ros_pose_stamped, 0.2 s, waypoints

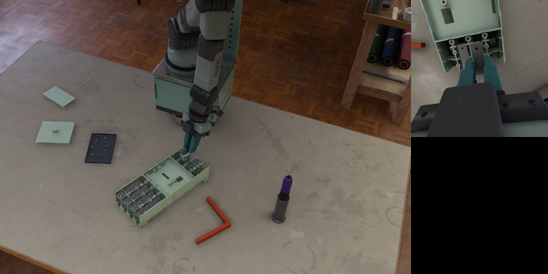R 282 104 118, 23 -11 -97, -41 -91 0, 18. Camera 1344 531 1347, -66 -23 -72, -37 93 4
pose: {position: {x: 0.2820, y: 0.1036, z: 0.1185}, orientation: {x: 0.969, y: -0.210, z: 0.127, w: 0.028}}
gripper: {position: 0.0179}

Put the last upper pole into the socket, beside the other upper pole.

pose: {position: {x: 0.2828, y: 0.1030, z: 0.1057}, orientation: {x: 0.970, y: -0.209, z: 0.118, w: 0.040}}
gripper: {position: 0.0002}
